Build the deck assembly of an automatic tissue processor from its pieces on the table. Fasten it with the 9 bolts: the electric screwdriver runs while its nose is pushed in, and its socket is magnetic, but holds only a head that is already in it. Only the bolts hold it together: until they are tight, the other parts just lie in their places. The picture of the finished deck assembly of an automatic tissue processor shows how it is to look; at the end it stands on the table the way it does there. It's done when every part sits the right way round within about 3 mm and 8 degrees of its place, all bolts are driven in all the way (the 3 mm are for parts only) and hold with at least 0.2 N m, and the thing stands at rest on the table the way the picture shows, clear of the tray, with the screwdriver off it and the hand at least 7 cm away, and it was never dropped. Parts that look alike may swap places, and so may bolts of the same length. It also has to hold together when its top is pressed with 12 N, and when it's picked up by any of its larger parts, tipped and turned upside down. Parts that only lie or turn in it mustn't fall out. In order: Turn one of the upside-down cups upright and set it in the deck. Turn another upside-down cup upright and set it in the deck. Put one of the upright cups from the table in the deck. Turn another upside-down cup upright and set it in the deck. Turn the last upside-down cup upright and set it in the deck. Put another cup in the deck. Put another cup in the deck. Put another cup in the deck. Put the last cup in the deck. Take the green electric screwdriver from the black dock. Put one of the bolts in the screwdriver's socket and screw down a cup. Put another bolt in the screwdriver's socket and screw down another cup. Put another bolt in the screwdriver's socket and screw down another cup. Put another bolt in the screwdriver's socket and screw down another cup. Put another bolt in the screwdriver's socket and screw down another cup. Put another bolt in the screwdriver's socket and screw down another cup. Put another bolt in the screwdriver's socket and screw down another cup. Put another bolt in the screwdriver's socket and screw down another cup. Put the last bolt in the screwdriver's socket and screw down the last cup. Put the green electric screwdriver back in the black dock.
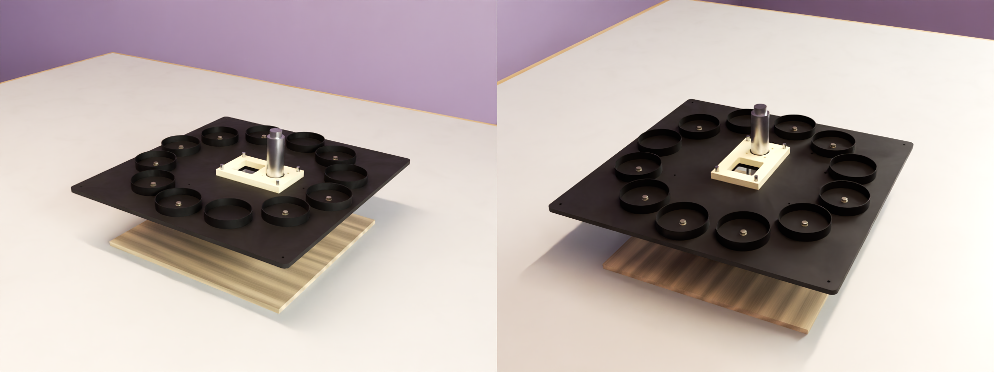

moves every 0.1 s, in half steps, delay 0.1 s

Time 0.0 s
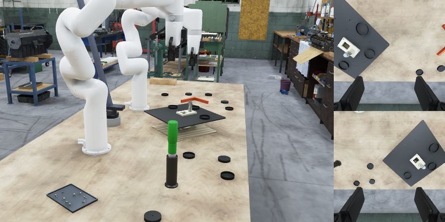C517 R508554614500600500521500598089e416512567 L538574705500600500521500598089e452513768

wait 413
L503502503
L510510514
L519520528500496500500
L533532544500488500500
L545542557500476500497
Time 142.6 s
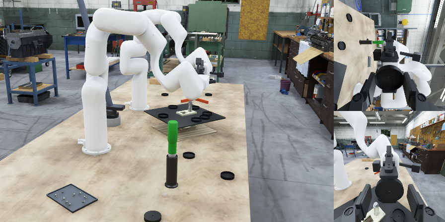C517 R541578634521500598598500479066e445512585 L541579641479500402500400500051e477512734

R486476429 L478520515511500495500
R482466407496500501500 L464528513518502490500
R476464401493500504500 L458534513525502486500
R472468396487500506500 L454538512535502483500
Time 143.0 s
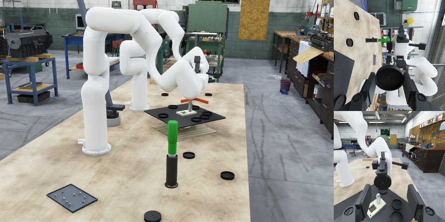C517 R537573617522503598598501478066e439511582 L535584644479512403494401489051e473511740

R468480389484498509504 L452538513542502479500
R468492391479498513500 L454538512545504478500e461494564
R469498388476500516500 L456538514547506477500
R468498384473502515500 L455536510547506477500
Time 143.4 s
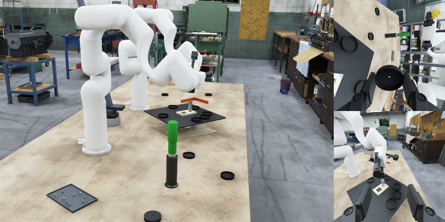C517 R531570598521515596597505478069e435510580 L526591646480539410481408465051e466509749

R466502378472502517500 L457534509547508477500
R466502383470500518500 L457534511547508477500
R467506387468502518500 L458536513548510479500
R469504386467504516500 L456538514548510479500
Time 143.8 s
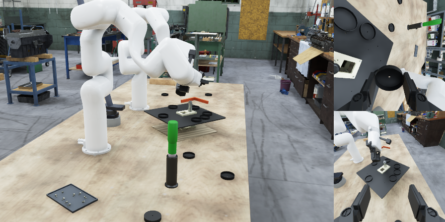C517 R523571571520539590596512473070e434510577 L517599649485572432463432437051e460510756

R471504386469504516500 L458538513547510481500
R470502384469504516500 L454536514547512483500
R470502382470504518500 L456536514547512483500
R468502382469504516500 L456536514548514485500
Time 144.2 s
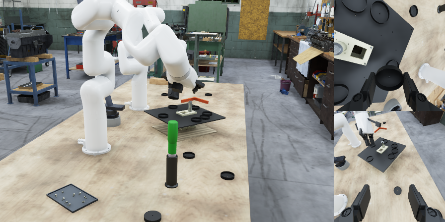C517 R517571548518559579593516467070e438511575 L508606652491591459451460423051e457509754

R468504384469506516500e535510485 L456536514548514485500
R466506385469508516500 L460534514543512489500
R469510386469506516504 L460534512539510490500
R467524387469506514500 L465534509529508493500
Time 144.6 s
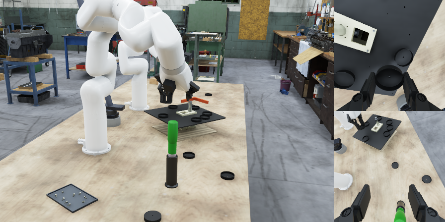C517 R510572524514576564589518458070e444513571 L500613654497599488442489419051e458509748

R468538391467508514500 L468534506522508495500
R467550395467510514497 L480532504512504498500
R471558398468510512500 L485530505508502500500
R472566408469508509500 L492524502
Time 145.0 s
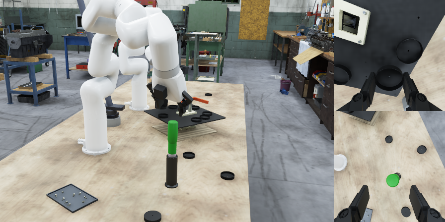C517 R503581503510589545584516449072e449516567 L495620655500600500439499421051e460509742

R470578411468510510500 L496518501
R473588418466510511500 L498514501
R478596423466510511500
R482602430468510510500e527512500
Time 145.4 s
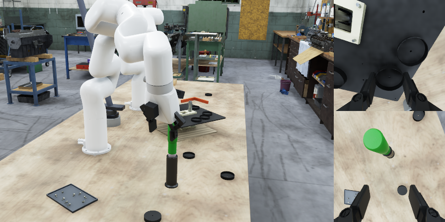C517 R497598485505597524580511440072e452517566 L494623655499600500439500421051e461509741

R483602432469510508500
R484598436473508506500
R484602436476506505500
R487598443482504503500
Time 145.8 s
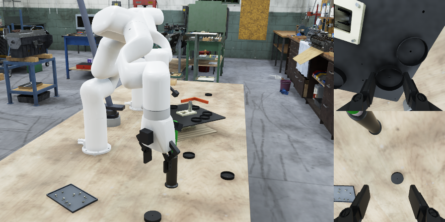C517 R494615473501600508576505435072e458520564 L494623655500600500439500421051e461509741

R485590446487504500500
R486578454492504500500e536540468
R492566467494502500500
R500548481
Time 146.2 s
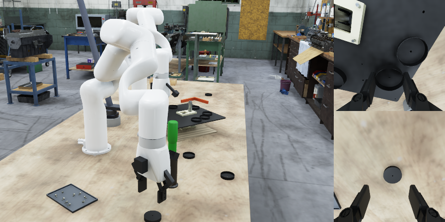C517 R491634462500600501574501433072e467530556 L494623655500600500439500421051e461509741

R498540492
R502524499
hold
hold
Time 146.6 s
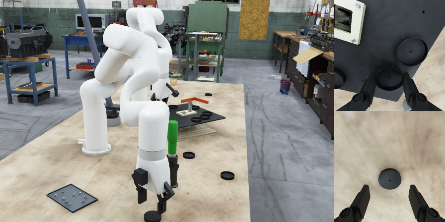C517 R491639461500600500574500433072e469532554 L494623655500600500439500421051e461509741

hold
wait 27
R500500500500500500503
R500506500500500500503
R502512499500500500494 L502504499
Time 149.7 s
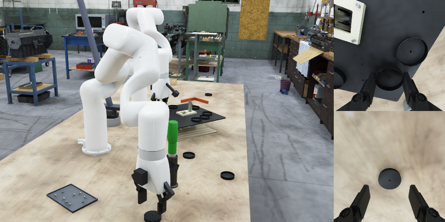C517 R491639461500600500574500433072e469532554 L494623655500600500439500421051e461509741

R503520501 L502508499
R504524501500500500494 L502510499
R503526501 L500510500
R503524501 L501510502
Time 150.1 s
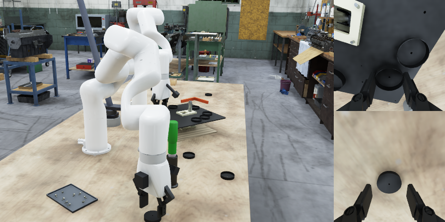C517 R491644461500600500574500433064e470534553 L494624655500600500439500421051e462510740

R503520501 L499508503
R500514500 L500504500
R500508500
hold
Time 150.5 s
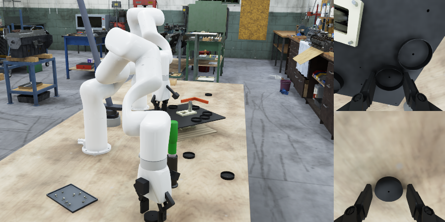C517 R492647461500600500574500433064e471535552 L494626655500600500439500421051e462510739

hold
R500500500500500500460
R500500500500500500460
R500500500500500500460
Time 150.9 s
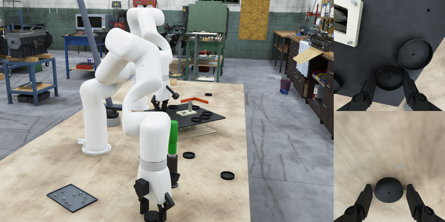C517 R492647461500600500574500433060e471536552 L494626655500600500439500421051e462510739

R500500500500500500460
R500500500500500500490
R500500500500500500490
R500500500500500500490
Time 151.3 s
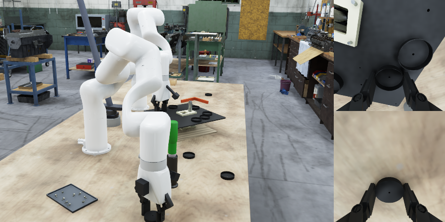C517 R492647461500600500574500433051e471536552 L494626655500600500439500421051e462510739

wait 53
L500500500500500500515
L500500500500500500506
hold
hold
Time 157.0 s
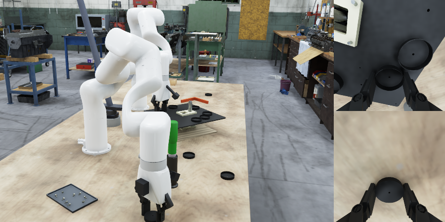C517 R492647461500600500574500433051e471536552 L494626655500600500439500421053e462510739

hold
hold
R500496500 L500496500
R501482502 L500486500
R507466508 L506468498497500499500
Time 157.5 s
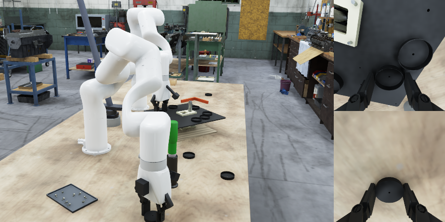C517 R492647461500600500574500433051e470535552 L494625655499600500439500421057e461509740

R522448523502500499500 L520448496492496500500
R536442541e492470540 L536436495483488505504
R549432556506500500500 L550436493466478511500
R556428564510500499500 L555444494453468517506
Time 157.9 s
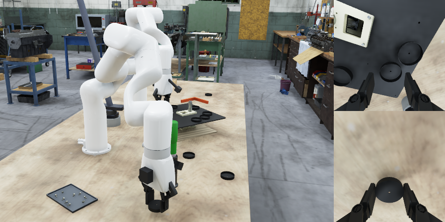C517 R496638466501600500574500433051e469531557 L498616655499600494441494419057e459509745

R556426564514500498500 L555454494446464523500
R561424567518500497500 L556456491443464526503
R562426566522498495500 L554456492444466528500
R561430567526500496500 L555458494445468532500
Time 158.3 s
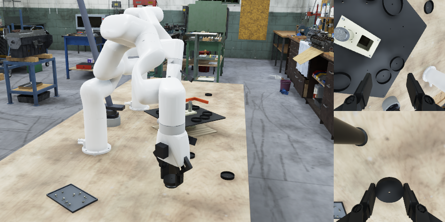C517 R509621481503599510574505433051e463523565 L510605653490588454468453418065e456510756

R561428567530500495500 L557456495444470536503
R558430566530500495500 L555458495445474538505
R561428567529500493500e508508493 L557456495446476542500
R565426568529500493500 L553456496447480544500
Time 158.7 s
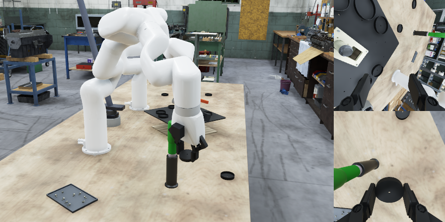C517 R521607494506596528574515435051e463523565 L522596652484560422500421439071e461510756

R568426569532500494500 L555454495447484546500
R564426566532498494500 L555456495449488545500
R561430567531498492500 L553456496452492542500
R561428569529500493500 L552458500459494538504
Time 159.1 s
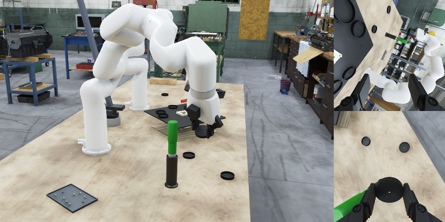C517 R534592508510588547576524439051e465525562 L533587651480523405532410471071e470510745

R559430570529500493500 L546464500471498528500
R559430574531500492500 L542470500481500519500
R554434573529500493500 L529478499488500510500
R551438578530500495500 L518488498495500506497
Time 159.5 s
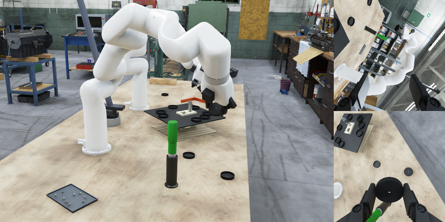C517 R546577523514576563577532444051e467528560 L542579651480502402547413489074e476512737

R544446587530500495500 L506496498499502503500
R537454598531500492500 L502498499
R527466607531500492500
R515478610529500493500e478468543
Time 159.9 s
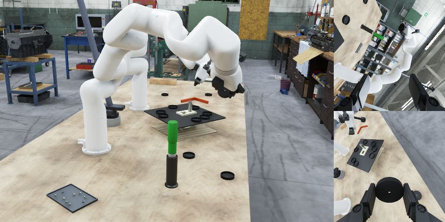C517 R554567541517561577578539452051e466526563 L544578651479500402548413489072e477512736

R504492614527500494500
R495500612527502494500
R488510610527502494500
R482514612527500494500
